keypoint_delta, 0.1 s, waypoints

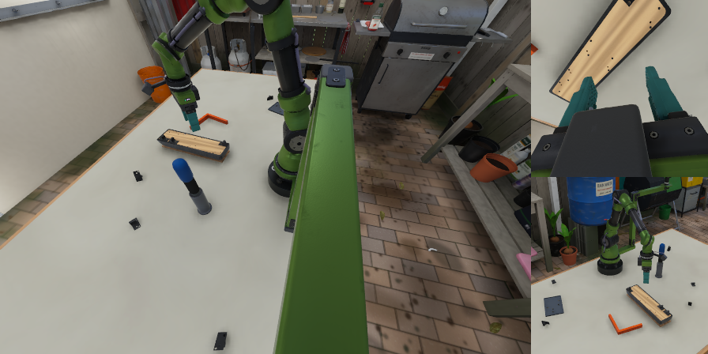R -264 375 548, -5 100 1, 55 4 -83, 64. Camera 540, 0 78 62, 100 0 0

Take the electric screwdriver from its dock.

R546490481471498465529500532
